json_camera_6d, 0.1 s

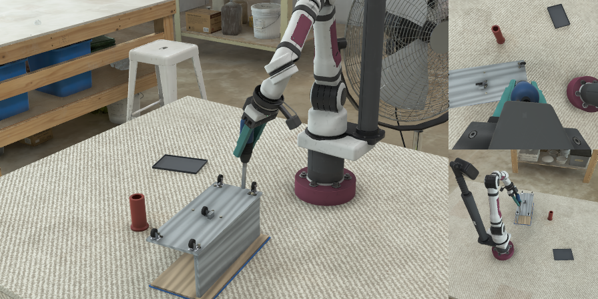R 47 -1 1578, -31 70 64, 68 -31 66, 33. Camera 887, -3 -91 -41
{"arm": {"position": [0.047, -0.001, 1.578], "rotation": [-0.665, -0.641, 0.384, 0.681, -0.308, 0.665], "gripper": 0.033}}

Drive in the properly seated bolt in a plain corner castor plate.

{"arm": {"position": [0.048, -0.008, 1.574], "rotation": [-0.665, -0.641, 0.383, 0.680, -0.308, 0.665], "gripper": 0.023}}
